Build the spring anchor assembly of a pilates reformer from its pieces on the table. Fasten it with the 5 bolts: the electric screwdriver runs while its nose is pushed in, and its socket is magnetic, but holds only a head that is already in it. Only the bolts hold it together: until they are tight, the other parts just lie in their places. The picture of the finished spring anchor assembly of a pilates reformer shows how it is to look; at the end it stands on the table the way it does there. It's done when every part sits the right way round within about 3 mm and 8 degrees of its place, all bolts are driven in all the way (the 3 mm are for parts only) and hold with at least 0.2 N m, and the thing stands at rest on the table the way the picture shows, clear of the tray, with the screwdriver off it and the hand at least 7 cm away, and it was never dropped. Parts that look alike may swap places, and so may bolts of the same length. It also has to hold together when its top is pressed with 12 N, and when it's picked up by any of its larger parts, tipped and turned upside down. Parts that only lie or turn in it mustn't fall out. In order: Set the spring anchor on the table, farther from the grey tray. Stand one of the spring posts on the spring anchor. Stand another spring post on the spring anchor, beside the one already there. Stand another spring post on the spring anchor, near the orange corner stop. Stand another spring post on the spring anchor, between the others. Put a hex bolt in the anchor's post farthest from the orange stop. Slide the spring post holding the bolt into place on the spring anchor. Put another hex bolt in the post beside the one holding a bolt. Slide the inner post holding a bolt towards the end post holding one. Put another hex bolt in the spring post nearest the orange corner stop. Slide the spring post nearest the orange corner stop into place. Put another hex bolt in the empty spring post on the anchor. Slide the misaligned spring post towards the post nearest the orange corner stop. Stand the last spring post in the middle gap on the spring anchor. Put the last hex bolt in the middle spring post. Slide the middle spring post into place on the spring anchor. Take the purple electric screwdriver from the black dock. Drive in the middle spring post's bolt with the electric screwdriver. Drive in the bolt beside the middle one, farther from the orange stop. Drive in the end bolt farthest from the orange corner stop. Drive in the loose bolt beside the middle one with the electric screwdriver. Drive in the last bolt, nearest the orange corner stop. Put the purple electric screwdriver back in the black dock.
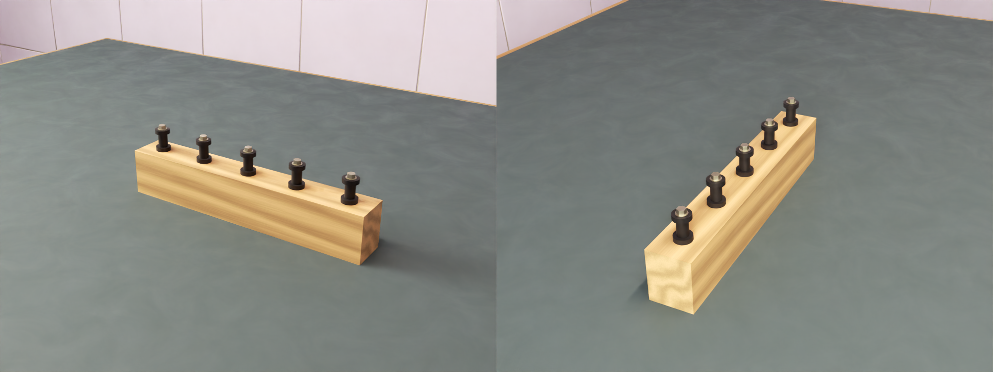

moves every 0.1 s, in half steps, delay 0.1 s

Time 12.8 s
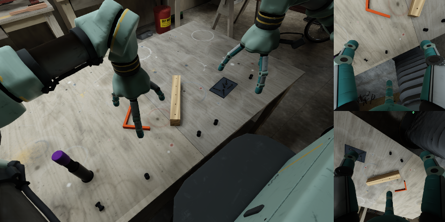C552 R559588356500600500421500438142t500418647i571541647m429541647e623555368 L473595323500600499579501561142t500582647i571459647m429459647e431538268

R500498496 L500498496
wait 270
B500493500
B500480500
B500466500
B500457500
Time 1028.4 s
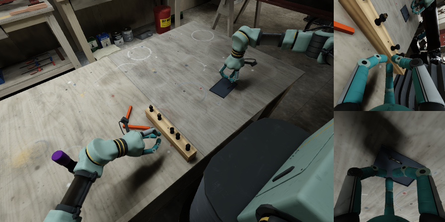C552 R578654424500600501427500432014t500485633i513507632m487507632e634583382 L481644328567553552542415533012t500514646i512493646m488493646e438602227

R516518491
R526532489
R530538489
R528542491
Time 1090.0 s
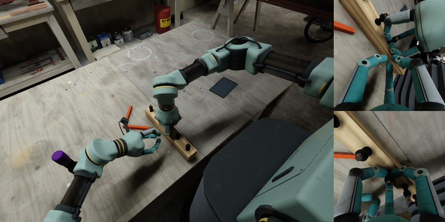C552 R492651343500600500584500445007t500488632i510506632m490505632e556581372 L481644328567553552541415533012t500514646i512493646m488493646e438602227

hold
hold
Ri497497498m503498498
hold
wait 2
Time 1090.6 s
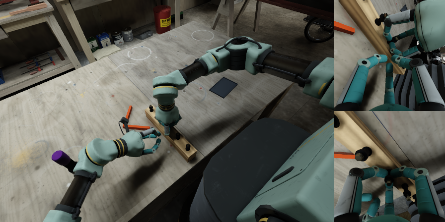C552 R492651343500600500584500445007t500488632i510505632m490505632e556581372 L481644328567553552541415533012t500514646i512493646m488493646e438602227

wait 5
Ri496498498
hold
hold
hold
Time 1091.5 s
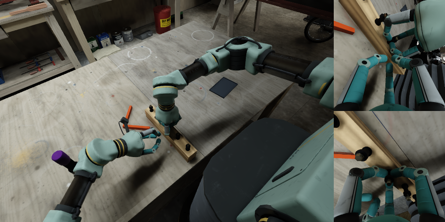C552 R492651343500600500584500445007t500488632i510506633m490505632e556581372 L481644328567553552541415533012t500514646i512493646m488493646e438602227

hold
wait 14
Rt500502499i498498499m502498499
Rt500501500i499499500m501500500
Rt500499500i501500500m499500500
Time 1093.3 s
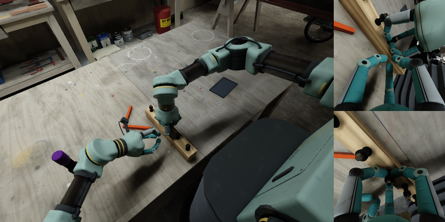C552 R492651343500600500584500445008t500487632i510506633m490505632e556581372 L481644328567553552541415533012t500514646i512493646m488493646e438602227

Rt500498500i502501500m498501500
Rt500496499i503502499m497502499
Rt500495500i505503500m496503500
Rt500494500i506504500m494504500
